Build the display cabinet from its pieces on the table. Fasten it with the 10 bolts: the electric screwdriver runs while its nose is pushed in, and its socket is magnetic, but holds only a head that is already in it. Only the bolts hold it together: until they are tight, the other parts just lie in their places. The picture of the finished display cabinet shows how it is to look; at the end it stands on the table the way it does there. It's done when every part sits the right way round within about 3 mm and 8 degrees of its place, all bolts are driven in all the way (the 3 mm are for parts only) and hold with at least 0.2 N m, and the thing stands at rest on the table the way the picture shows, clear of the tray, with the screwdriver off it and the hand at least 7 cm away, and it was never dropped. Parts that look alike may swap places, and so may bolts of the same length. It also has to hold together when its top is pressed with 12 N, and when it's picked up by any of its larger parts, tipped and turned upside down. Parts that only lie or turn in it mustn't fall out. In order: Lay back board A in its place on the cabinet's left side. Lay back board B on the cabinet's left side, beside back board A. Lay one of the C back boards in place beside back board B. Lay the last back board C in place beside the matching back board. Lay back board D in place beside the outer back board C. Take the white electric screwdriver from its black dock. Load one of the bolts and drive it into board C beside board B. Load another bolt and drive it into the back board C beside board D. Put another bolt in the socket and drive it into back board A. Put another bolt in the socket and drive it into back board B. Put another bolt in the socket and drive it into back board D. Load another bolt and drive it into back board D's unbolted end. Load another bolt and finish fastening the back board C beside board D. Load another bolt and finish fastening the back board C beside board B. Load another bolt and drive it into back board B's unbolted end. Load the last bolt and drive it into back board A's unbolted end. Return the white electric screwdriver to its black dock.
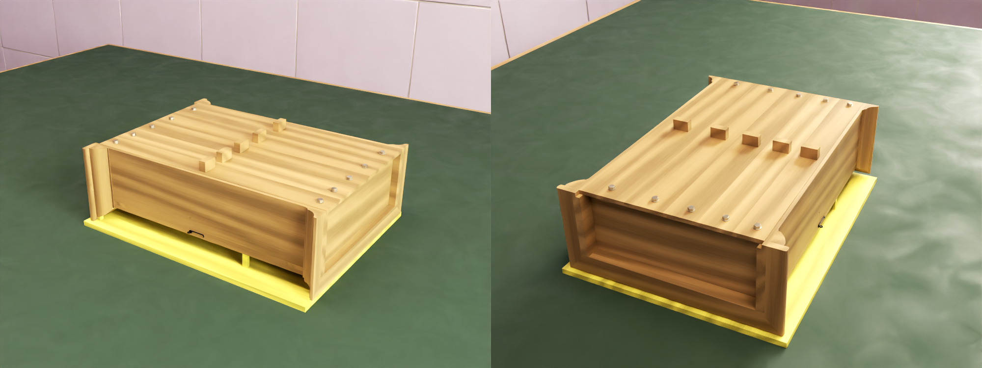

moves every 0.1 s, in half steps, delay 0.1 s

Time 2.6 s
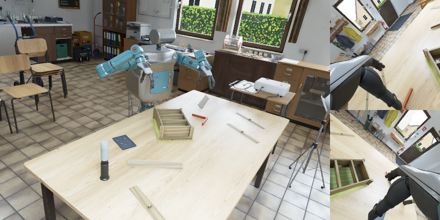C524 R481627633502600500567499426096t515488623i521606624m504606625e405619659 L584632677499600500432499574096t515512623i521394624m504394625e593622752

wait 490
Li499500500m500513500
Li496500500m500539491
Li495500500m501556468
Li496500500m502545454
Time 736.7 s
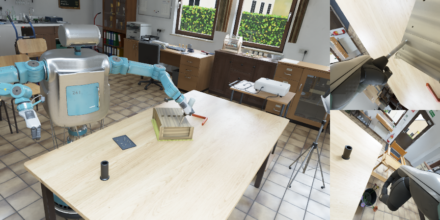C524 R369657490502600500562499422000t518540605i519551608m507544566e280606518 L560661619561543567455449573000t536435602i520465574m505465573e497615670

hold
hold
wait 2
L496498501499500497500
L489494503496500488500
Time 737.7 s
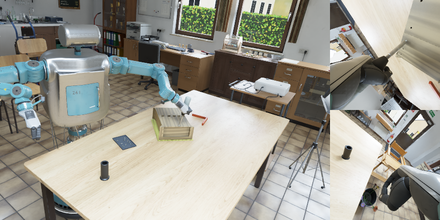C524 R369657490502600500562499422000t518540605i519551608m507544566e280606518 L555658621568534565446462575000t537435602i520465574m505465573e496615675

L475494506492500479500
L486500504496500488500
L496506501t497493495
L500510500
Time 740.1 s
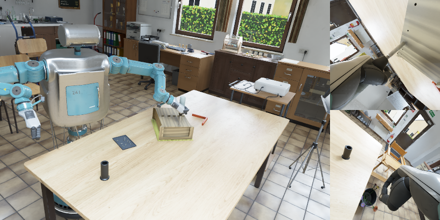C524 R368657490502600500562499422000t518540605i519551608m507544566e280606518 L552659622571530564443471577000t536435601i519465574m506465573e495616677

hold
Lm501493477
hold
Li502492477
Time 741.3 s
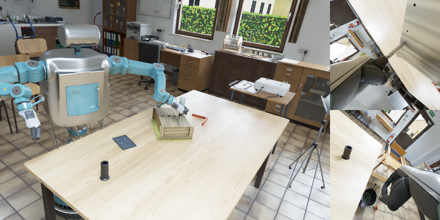C524 R368657490502600500562499422000t518540605i519551608m507544566e280606518 L552660622571530564443471577000t536435602i520465574m506465573e495616677

L500510500
hold
hold
hold
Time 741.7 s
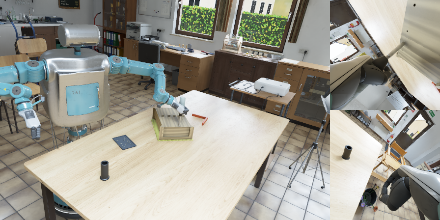C524 R368657490502600500562499422000t518540605i519551608m507544566e280606518 L552660622571530564443471577000t536435602i519465574m506465573e495616677

L501510498
hold
Lt498491494
hold
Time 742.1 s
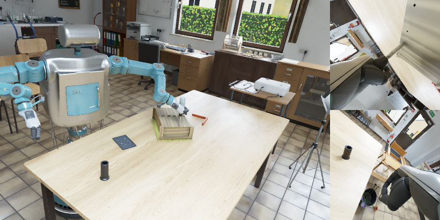C524 R368657490502600500562499422000t518540605i519551608m507544566e280606518 L552660622571530564443471577000t536435602i519465574m506465573e495616677

L500508500
Lm500493477
hold
hold
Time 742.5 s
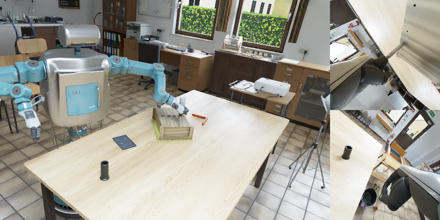C524 R368657490502600500562499422000t518540605i519551608m507544566e280606518 L552660622571530564443471577000t537435602i519466574m505465572e495616677

Lm501493477
hold
hold
Lt497492495
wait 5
L502506501
L503500499
L503498499
L501498498
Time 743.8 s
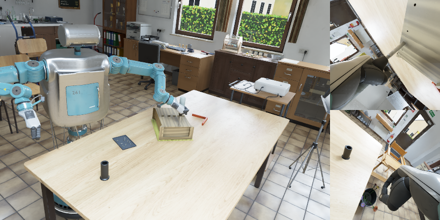C524 R368657490502600500562499422000t518540605i519551608m507544566e280606518 L552659622571530564443471577000t536435602i519466574m505465572e495616677

L501498498
Li502492477m502493477
L500496500
L501488498
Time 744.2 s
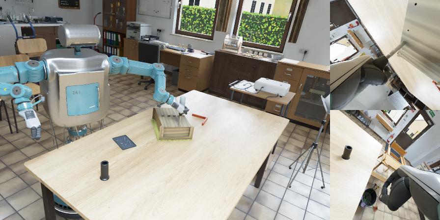C524 R369657490502600500562499422000t518540605i519551608m507544566e280606518 L552659622571529564443470577000t537435602i520466574m506465572e495616677

L501476498m501493477
L501468498
L500478500
L500490500
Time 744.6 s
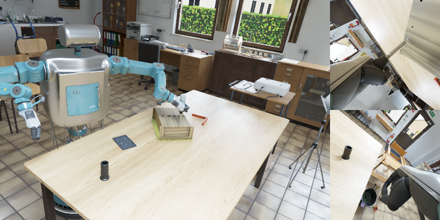C524 R369657490502600500562499422000t518540605i519551608m507544566e280606518 L552654621571528564443470577000t537435602i520466574m506465572e495615677

Li501492477
L500498500
hold
hold
hold
hold
Lm500493477
hold
hold
Lt497493495
hold
hold
hold
Lm501493477
hold
hold
hold
Lt498493497
hold
hold
hold
hold
Lt497492495
hold
hold
hold
hold
Lt497492494
hold
hold
hold
hold
Lt497493496
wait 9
Lt498493496
Li501492477
hold
hold
hold
R508504509500498500500 L499488497
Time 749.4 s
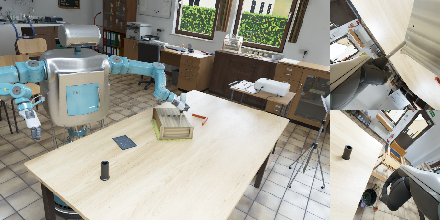C524 R369657490502600500562499422000t518540605i519551608m507544566e280606518 L552654621571528564443470576000t537435602i519466574m505465572e495615677

R522510528503494499500t500499500i500502499m500499503 L498466493
R541518547504490499500t500496501i499507500m500499504 L490450480499506502500
R560526560505486497500t500494501i499508500m500500503 L471450459499518502500
R569530567505482497500m500500502e559528461 L456458441499526502500t497493496
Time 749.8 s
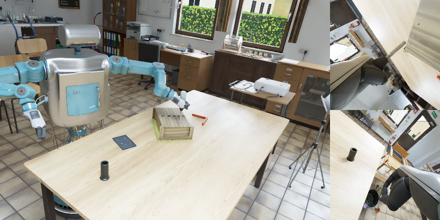C524 R375660497503600502567500425000t518539606i519555607m507543569e287610513 L551647618573528562446470579000t537435602i519466574m505465572e495613677

R568534569505482497500m500500502 L447466430500530500500e508496484
R570536569505482497500m500500502 L445472425500532500500
R572540568505482497500m500500502 L446472427497532501500
R570540567506482496500m500500502 L446472427499532502500
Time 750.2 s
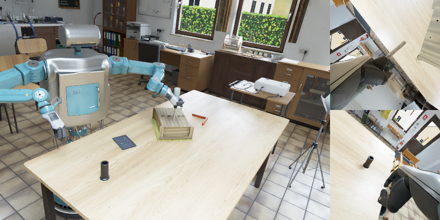C524 R391667512504600507576501435002t518535606i518559608m507544572e302618505 L540640602586528543465470589000t536435602i519466574m505465572e497613672

R568538569506482496500m500500502 L447468424499532502500
R568536569505482497500 L446468421499532502500
R572534570505482497500e589540493 L445470423499532502500
R572532570507482498500 L446472427499534502500e511496461
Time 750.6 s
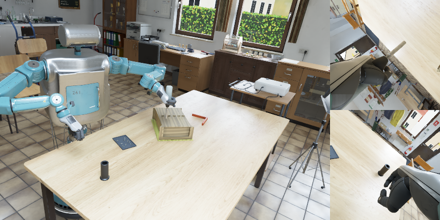C524 R406676527504599511584502446002t518534606i518559608m507543574e321628503 L528633585593529522487470594000t536435602i519466574m505465572e499615664

R569530571507482498500 L450472429499534502500
R569530573505482497500 L452474429499532502500
R573534572505482497500e583532523 L452476427497532501500
R573538572507482498500 L452476427497532501500
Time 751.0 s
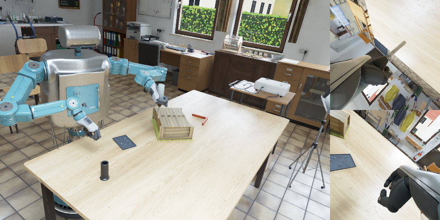C524 R422683543503599516591504458002t518535606i518559608m507544574e340636505 L517628568596529498511470595000t536435602i519466574m505465572e501614655

R571536572507480498500 L452476429499532502500
R572536570506480500500 L452474429502534501500
R574536569504482499500e579520541 L452472429500534500500
R576536569505482497500 L452472429499534502500
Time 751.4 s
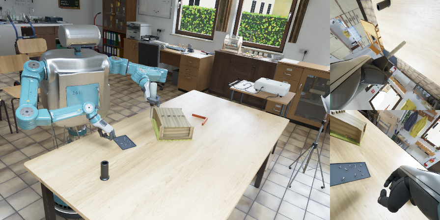C524 R438691558500598521596506472002t518535606i518559608m507544574e358642513 L507623551593528475533470589000t536435602i519466574m505465572e501613645

R575536567507482498500 L452472427499534502500
R567540560506484500500 L455480431499530502500m502493477
R553544551504488499500 L462494443499526502500
R535544535503492499500 L473510462501518503500
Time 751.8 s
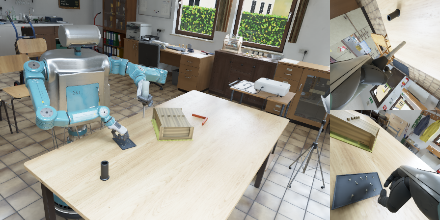C524 R453699572497597525599507485002t518535606i518559608m507544574e372645525 L496618535584528454553470579000t536435602i519466574m506466572e500613636

R516538516e512510521 L487524483501510503500m501493477
R503528503 L497524497
R500514500501500498500
L499502502
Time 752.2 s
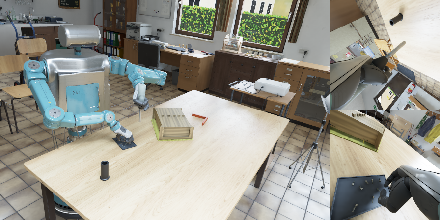C524 R457706576497597526599506487002t518535606i518559608m507544574e373647528 L494622531581529449558470576000t536435602i519466573m506466572e500615635

hold
L500500500502500501500
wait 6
Lm500493477
hold
hold
hold
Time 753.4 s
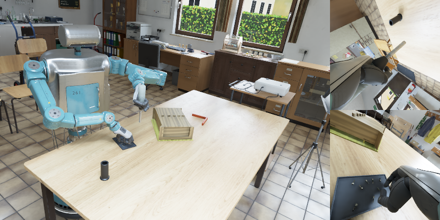C524 R457706576498597526599506487002t518535606i518559608m507544574e373647528 L494622531581529449558470576000t536434601i519466573m505466572e500615635

Lm501493477
hold
hold
hold
hold
hold
hold
hold
hold
hold
hold
hold
hold
hold
hold
hold
hold
hold
hold
Li502492477
Lt498493496
hold
hold
hold
Lm501493477
Li501492477
hold
hold
hold
hold
hold
hold
hold
hold
hold
hold
hold
hold
hold
hold
hold
hold
hold
hold
Lt497493495
hold
hold
Lt497493496
hold
hold
hold
hold
hold
hold
hold
hold
hold
hold
hold
hold
hold
hold
hold
hold
hold
hold
hold
hold
hold
hold
hold
hold
hold
hold
hold
hold
hold
hold
hold
hold
hold
hold
hold
hold
hold
hold
hold
hold
hold
hold
hold
hold
hold
hold
hold
hold
hold
hold
hold
hold
hold
hold
hold
hold
hold
hold
hold
hold
hold
hold
hold
hold
hold
hold
hold
hold
hold
Li501492477
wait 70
R499502504
R502504507
R503506509
R503506509
R502508507
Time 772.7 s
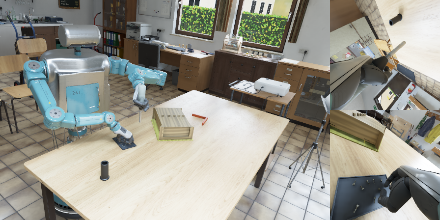C524 R457707577497597526599506487002t518535606i518559608m507544574e374648529 L494622531581529449558470576000t536434601i519466573m505466572e500615635

R501510504
R499510502
R499508502 Li502492477
R499508502
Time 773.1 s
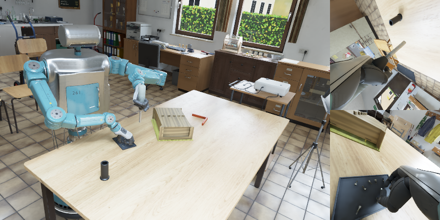C524 R457709578498597526599506487002t518535606i518559608m507544574e374649530 L494622531581529449558470576000t536434601i519466573m505466572e500615635

R500508500
R501506498
R500504500
R499504502
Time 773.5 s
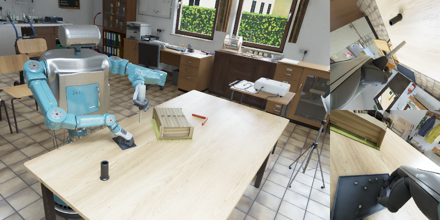C524 R457711578497597526599506487002t518535606i518559608m507544574e374650531 L494622531581529449558470576000t537434601i520466573m505466572e500615635

R499506502 Li501492477
R500504500
R498502499
hold
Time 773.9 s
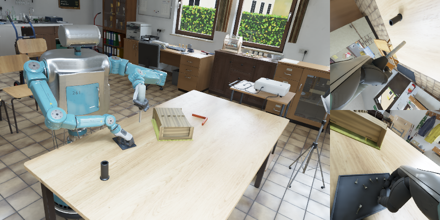C524 R457712578498597526599506487002t518535606i518559607m507544574e374650531 L494622531581529449558470576000t536434601i519466573m505466572e500615635

hold
R500502500i500500501
hold
R500500500i500501501
hold
hold
Ri499501501
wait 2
Lm500493477
hold
Rt500504500i500496500
Ri501495500
Rt500504500i501495500 Lm501493477
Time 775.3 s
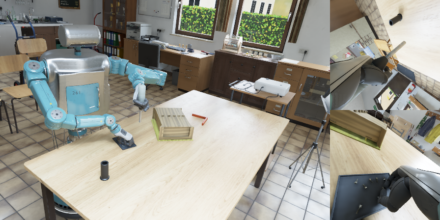C524 R457711578498597526599506487000t518537606i519556608m507544574e374650531 L494622531581529449558470576000t536434601i519466573m505466572e500615635

R499502502i501495500
hold
Rt500503500
Rt500500499i500499499
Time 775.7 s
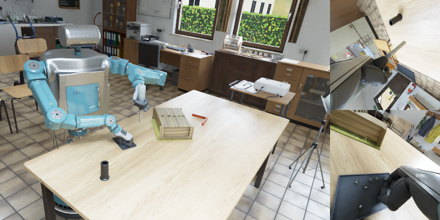C524 R457712578498597526599506487000t518539607i519552608m507544574e374650531 L494622531581529449558470576000t536434601i519466573m505466572e500615635

Rt500502498i500498498m500500498
Rm500500497
Rt500503499i500497499m500500497
R500498500m500500497
